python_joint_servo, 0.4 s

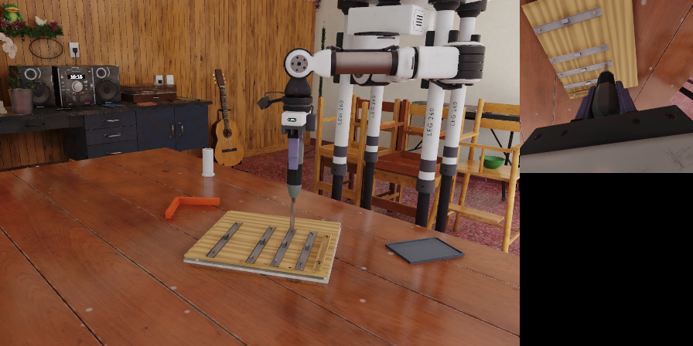R joints -61 93 90 116 -93 -89 12, 682 21 197, 0 0 -100, -92 -39 0, 34. Torso joints 685. Base. Camera 1497 557 439, -76 -60 -27, -62 78 2
arm.servo_j([-1.057, 1.632, 1.567, 2.023, -1.623, -1.549, 0.205])
arm.gripper.move(0.034)
torso.move(0.685)
base.move(0.000, 0.000, 0.000)

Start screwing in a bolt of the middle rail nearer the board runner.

arm.servo_j([-1.057, 1.633, 1.565, 2.023, -1.626, -1.550, 0.205])
arm.gripper.move(0.000)
